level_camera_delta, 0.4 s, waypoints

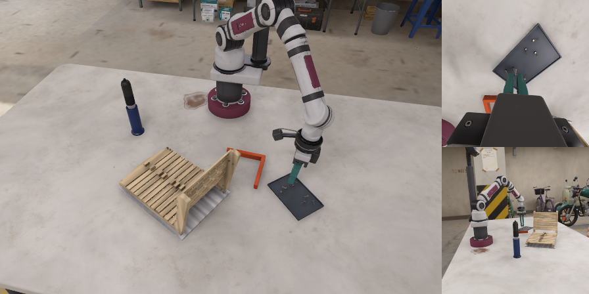R 208 719 593, -11 99 1, -34 -3 -94, 6. Camera 765, 0 70 71, 100 1 0

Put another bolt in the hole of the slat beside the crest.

R379475541508487551498
